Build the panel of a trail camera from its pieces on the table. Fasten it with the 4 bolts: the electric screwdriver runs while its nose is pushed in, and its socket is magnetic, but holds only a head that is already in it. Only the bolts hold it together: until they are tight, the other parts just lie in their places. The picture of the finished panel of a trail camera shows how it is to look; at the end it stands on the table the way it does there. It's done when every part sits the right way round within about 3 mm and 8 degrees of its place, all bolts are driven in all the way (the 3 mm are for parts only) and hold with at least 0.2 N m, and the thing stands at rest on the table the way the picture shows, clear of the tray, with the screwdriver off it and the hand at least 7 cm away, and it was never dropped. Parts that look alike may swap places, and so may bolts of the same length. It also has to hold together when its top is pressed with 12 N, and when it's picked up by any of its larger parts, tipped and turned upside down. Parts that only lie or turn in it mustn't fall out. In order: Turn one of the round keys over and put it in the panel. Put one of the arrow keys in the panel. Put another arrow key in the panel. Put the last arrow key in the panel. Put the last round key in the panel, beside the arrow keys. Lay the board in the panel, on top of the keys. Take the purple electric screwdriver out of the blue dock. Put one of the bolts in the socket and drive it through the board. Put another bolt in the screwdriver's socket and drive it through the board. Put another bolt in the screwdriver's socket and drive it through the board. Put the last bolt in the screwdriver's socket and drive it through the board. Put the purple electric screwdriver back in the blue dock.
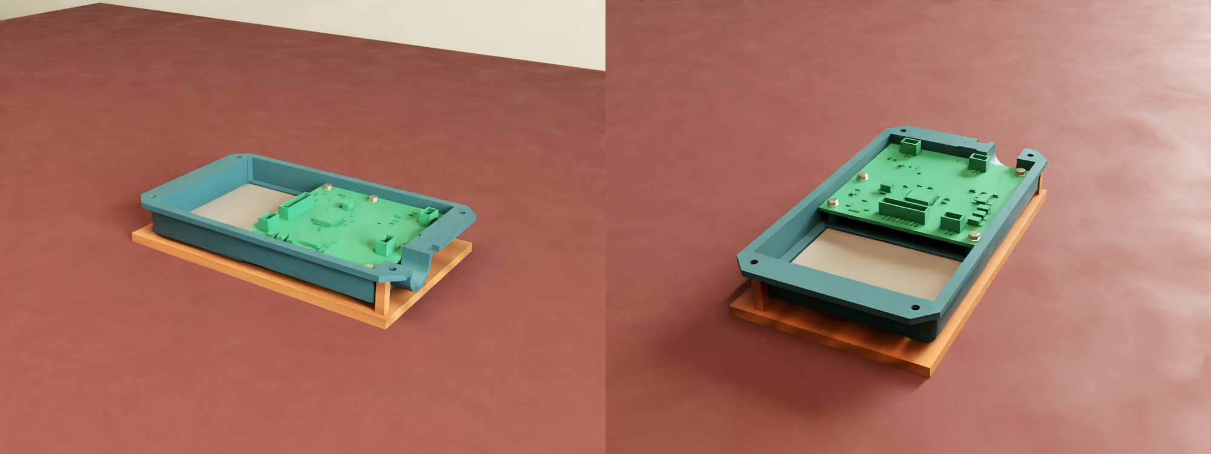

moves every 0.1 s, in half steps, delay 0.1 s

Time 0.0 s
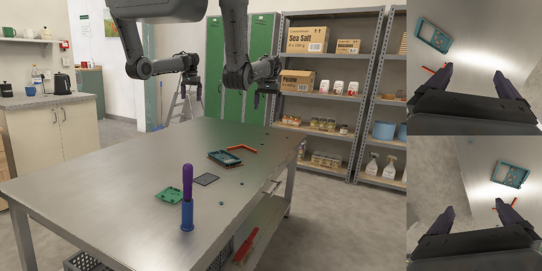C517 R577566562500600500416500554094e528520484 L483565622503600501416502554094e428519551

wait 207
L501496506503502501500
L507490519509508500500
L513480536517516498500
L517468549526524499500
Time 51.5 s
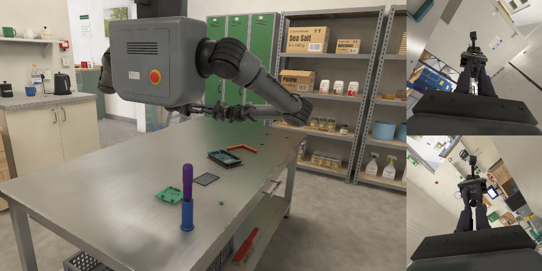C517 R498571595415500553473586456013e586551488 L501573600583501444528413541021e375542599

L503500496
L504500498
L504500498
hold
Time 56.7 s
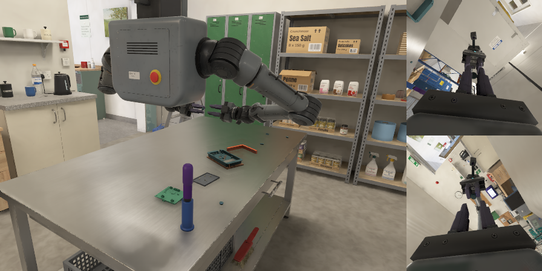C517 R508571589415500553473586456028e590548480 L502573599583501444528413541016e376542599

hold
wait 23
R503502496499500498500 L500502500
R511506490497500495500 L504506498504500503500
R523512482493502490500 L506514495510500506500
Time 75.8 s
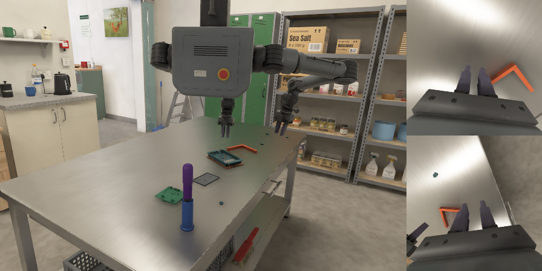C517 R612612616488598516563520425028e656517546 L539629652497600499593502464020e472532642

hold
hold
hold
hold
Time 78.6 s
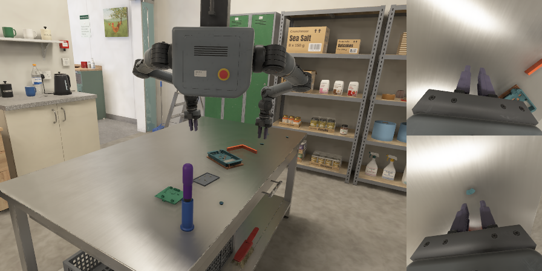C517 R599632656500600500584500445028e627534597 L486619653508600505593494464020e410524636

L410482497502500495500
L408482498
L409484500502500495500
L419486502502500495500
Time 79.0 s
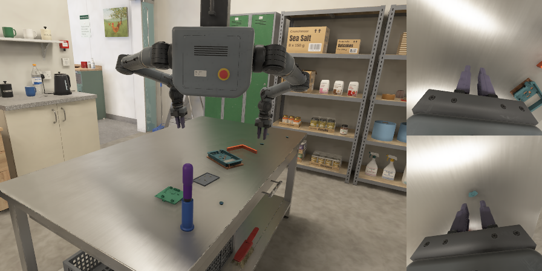C517 R598633657500600500584500445028e626533598 L465615653512599506592491463020e391518622

L429488501503500496500
L447490501501500497500
L467494501
L485496501
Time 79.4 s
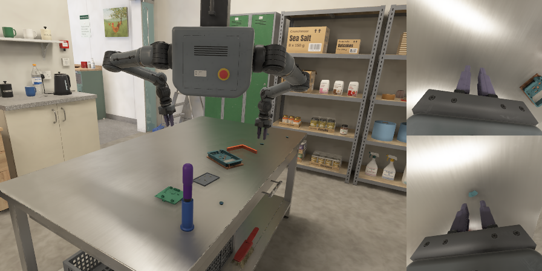C517 R598633657500600500584500445028e626533598 L450612653515599508592489463020e380514609

hold
hold
hold
hold
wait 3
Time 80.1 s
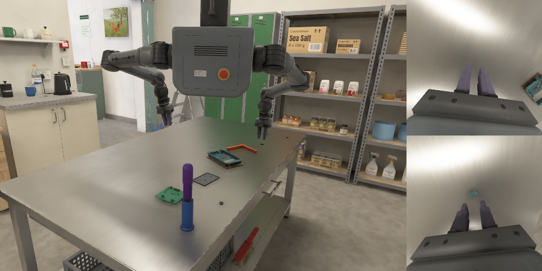C517 R599633657500600500584500445028e626533598 L448611653515599508592489463020e379514607

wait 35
R500500500499498498500
R500500500499494498500
R501502502500490500500 L498500501
R502502504500482500500
R502502504500474500500
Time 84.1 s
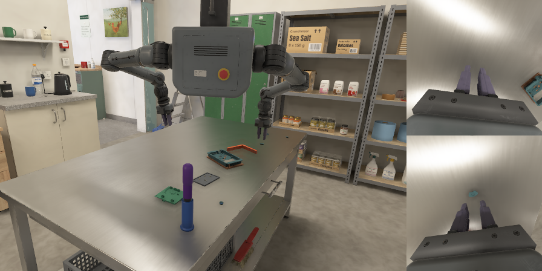C517 R599633657501600500586499449028e626533598 L448611653515599508592489463020e379514607

R502504504500470500500
R503506501500466500500
R501506502500464500500
R502506504500462500500
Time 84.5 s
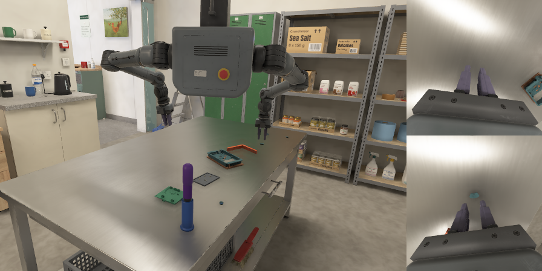C517 R599634658501600500595499470028e625532599 L448611653515599508592489463020e379514607

R502506504500462500500
R502506504500464500500
R502504504500464500500
R502504504500464500500
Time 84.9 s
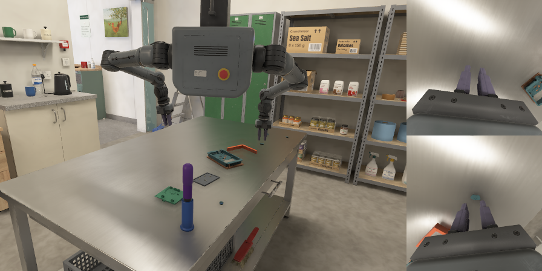C517 R600636659501600500600499498028e624531601 L448611653515599508592489463020e379514607

R502506504501464502500
R503506501500464500500
R503506501500464500500
R500506504500464500500
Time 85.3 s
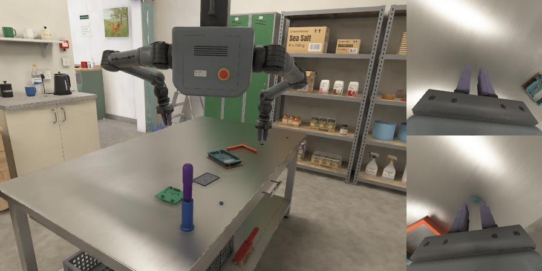C517 R601637659500600500596500527028e623530602 L448611653515599508592489463020e379514607

R500506504500464500500
R502504504500462500500
R504504503500462500500
R504506503500464500500
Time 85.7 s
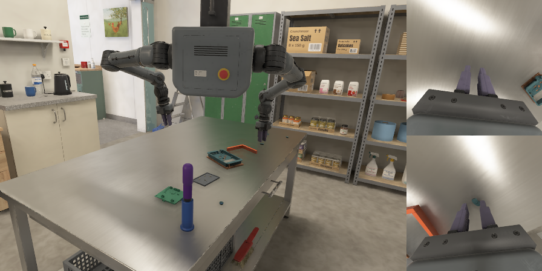C517 R601638661500600500585500553028e622529603 L448611653515599508592489463020e379514607

R502506504500464500500
R501506502500464500500
R502504504502464499500
R502506504500464500500
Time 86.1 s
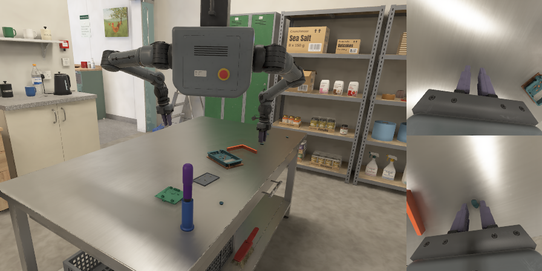C517 R602639662500600500566500575028e621528604 L448611653515599508592489463020e379514607

R501508502500466500500
R501510502500470500500
R501510502500476500500
R501510502500484500500
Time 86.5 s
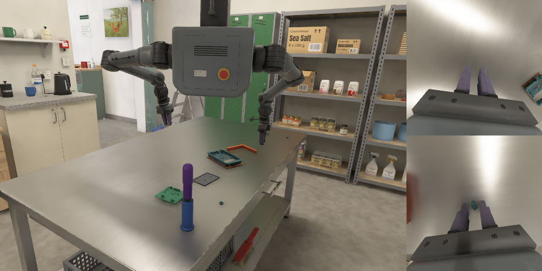C517 R603641662500600500545500589028e620528606 L448611653515599508592489463020e379514607

R500510500500492500500
R500510500500496500500
hold
hold
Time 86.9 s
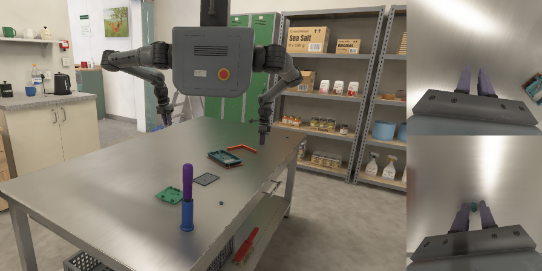C517 R603643663500600500537500593028e618528606 L448611653515599508592489463020e379514607

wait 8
R502502499
hold
R500502500
R500504500
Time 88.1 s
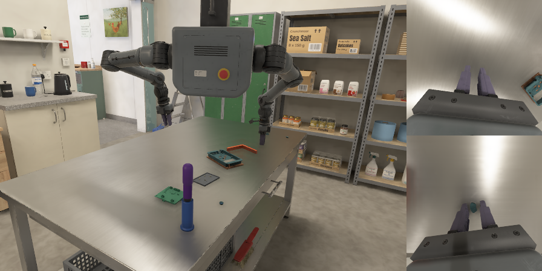C517 R603643663500600500537500593028e618529606 L448611653515599508592489463020e379514607

hold
R500502500
R498502501
R498504501
